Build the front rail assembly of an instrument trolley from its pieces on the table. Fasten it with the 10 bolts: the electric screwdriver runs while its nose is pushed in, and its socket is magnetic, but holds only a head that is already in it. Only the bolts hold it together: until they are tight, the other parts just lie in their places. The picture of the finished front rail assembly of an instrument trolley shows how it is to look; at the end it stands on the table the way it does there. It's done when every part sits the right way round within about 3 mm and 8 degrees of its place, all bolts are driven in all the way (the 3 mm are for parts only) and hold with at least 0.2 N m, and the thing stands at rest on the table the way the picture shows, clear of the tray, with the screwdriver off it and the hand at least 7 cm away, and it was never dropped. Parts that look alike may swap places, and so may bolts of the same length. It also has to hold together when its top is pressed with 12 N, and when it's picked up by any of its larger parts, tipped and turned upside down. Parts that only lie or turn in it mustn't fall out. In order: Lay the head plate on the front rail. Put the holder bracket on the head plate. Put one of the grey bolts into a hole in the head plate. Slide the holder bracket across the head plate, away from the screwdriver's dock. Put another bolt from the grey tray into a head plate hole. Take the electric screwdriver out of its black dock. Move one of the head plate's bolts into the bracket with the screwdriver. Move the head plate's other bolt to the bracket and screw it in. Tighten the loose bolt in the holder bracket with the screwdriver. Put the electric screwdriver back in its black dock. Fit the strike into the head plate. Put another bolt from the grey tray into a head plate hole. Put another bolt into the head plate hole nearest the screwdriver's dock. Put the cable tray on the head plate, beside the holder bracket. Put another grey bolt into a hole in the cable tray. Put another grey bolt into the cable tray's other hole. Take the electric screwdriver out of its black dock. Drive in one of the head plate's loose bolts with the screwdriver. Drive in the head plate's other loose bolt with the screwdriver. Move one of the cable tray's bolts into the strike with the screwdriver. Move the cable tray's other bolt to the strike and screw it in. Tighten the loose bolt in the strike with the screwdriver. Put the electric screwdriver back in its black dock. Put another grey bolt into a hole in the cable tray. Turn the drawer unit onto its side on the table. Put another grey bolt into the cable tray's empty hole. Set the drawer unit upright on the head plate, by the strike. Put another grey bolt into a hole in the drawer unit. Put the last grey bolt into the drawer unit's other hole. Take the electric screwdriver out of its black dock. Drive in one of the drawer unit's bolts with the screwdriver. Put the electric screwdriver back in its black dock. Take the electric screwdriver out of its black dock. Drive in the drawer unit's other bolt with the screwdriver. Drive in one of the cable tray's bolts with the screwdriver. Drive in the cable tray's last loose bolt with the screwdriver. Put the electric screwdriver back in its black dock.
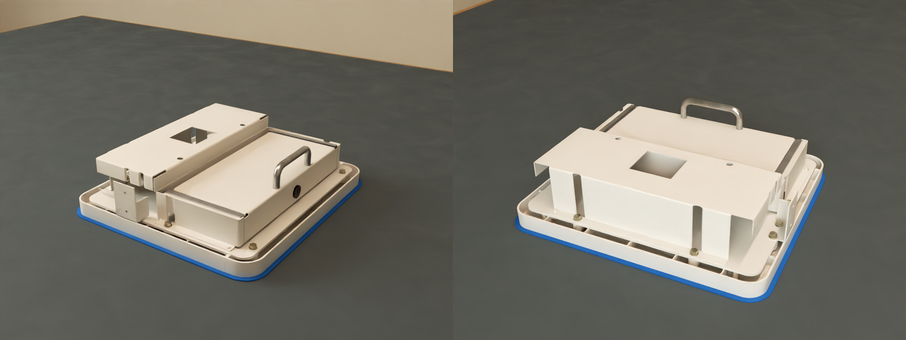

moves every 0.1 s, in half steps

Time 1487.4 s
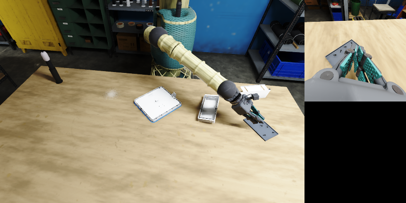C547 R633666371574559467449517416006e513613478

R405492514529518511500
R403498513529520511500
R401494513529522513500
R399492511527524513500
R397492511528524511500
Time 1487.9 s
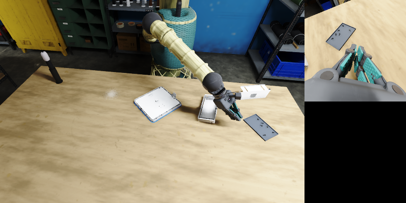C547 R606664374561573470431531435006e504597486

R399494515526524511500
R401496517526526511500
R403494519524528511500
R401496519524528511500
R395498519524528509500
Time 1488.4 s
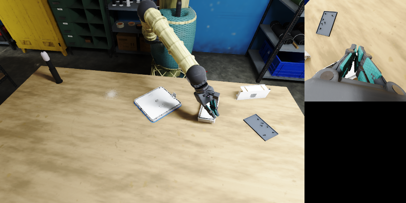C547 R578663378548584474415536462006e497584496

R395500519522528509500
R397500521522528509500
R401498521522530509500
R401500523522530509500
R399502523522530509500
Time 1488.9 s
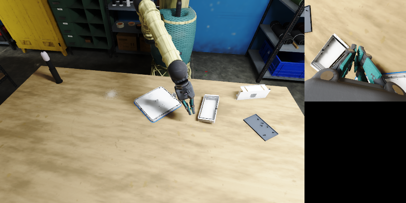C547 R550663384535591480406535493006e492575504

R399504525520530509500
R403506527520530509500
R405504530520532509500
R406506532520532509500
R408508536518530507500e485484521
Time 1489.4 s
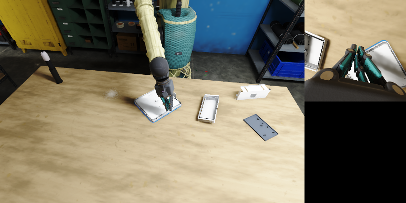C547 R524664391524596487407527526006e488570510

R408510540518532507500
R408508542518532507500
R412508544520532507500
R412508542520532507500
R412508540518532507500
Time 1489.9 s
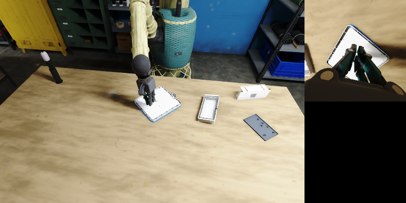C547 R499667402516599497419515556006e485565516

R412506540518532507500
R414506542518530507500
R420512546518530507500
R432520547516528507500
R452534536512520507500
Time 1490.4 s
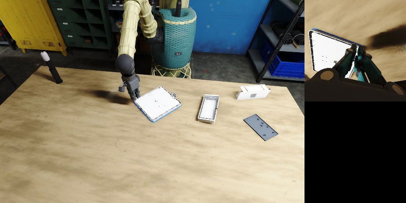C547 R478670414512599507437502578006e482563520

R473544523508512504500
R490542510e491510488
R496528504
R500512502
R502502500
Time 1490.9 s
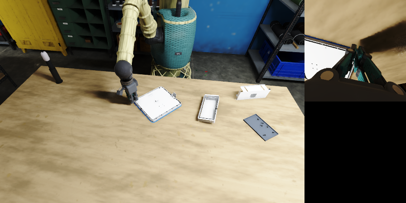C547 R475678416511599509440499580006e481565517

hold
hold
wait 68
R502500500
R504504502
R504506504
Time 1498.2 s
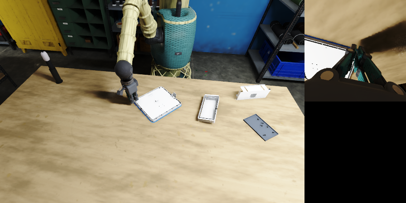C547 R475678416511599509440499580006e481565517

R504506504
R504504502
hold
R502502500
hold
